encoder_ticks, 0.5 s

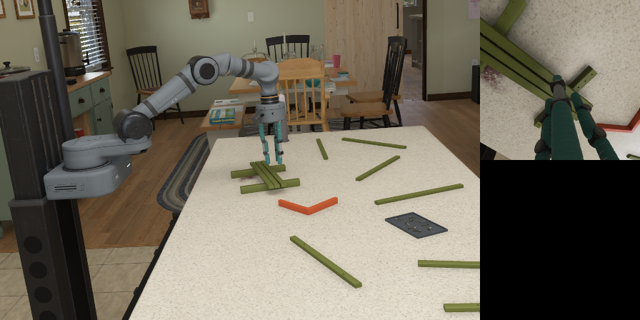R joints -9 -19 53 56 -28 85 -95, 644 241 90, 2 -5 -100, 98 18 1, 37. Torso joints 664. Base. Camera 723 -1667 631, -10 96 -27, 99 8 -8
1942,1827,2647,2689,1732,3011,965,37,664,0,0,2048

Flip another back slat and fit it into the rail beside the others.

1979,1848,2558,2777,1689,3014,1245,36,664,0,0,2048
